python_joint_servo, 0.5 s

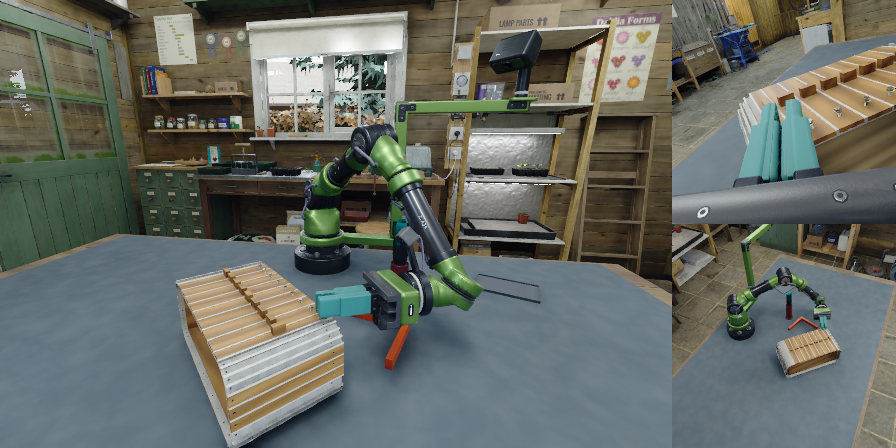R joints -35 58 6 83 -131 129 -82, 482 114 144, 44 -90 2, -90 -44 -6, 6. Camera 864 198 366, -95 -17 -26, -18 98 0
arm.servo_j([-0.604, 1.005, 0.107, 1.446, -2.284, 2.245, -1.423])
arm.gripper.move(0.006)

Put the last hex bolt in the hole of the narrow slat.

arm.servo_j([-0.596, 1.000, 0.117, 1.446, -2.265, 2.219, -1.463])
arm.gripper.move(0.020)
